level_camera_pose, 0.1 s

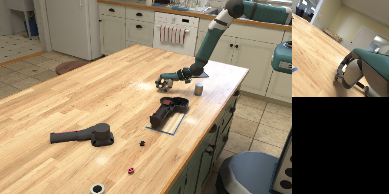R 104 640 1281, -44 89 -7, -86 -40 30, 0, tips 18 38 106, 19 50 108, 6 45 63. Base. Camera 653, 2 47 88, 100 -4 0
R526660570456589493414460530000t500500500i500500500m500500500 B500500500

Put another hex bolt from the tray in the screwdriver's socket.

R526660571456589493414460530000t500504498i501495497
